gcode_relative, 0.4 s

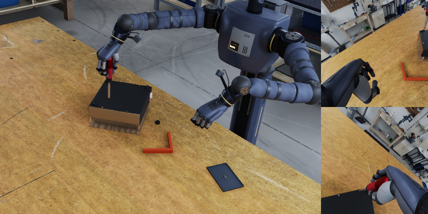R 711 -269 304, -7 -2 -100, 99 -12 -7, 22, tips 15 29 124, 23 65 124, 6 66 124, -10 43 56, -22 42 51. L 645 186 243, -8 -26 -96, -96 29 0, 2, tips 17 -35 106, 18 -60 108, 6 -43 74, -10 -40 66, -21 -39 60. Base. Camera 1731 895 1152, -64 -54 -55, -68 73 6

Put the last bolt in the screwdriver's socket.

T1 G91 G1 X-14.1 Y-32.9 Z-0.2 A0.2 B-0.3 C-2.5 S6.7
T2 G91 G1 X7.7 Y-31.2 Z0.0 A-0.2 B0.4 C-2.5 S2.0
M100 (base) 0.1 0.0 -0.1
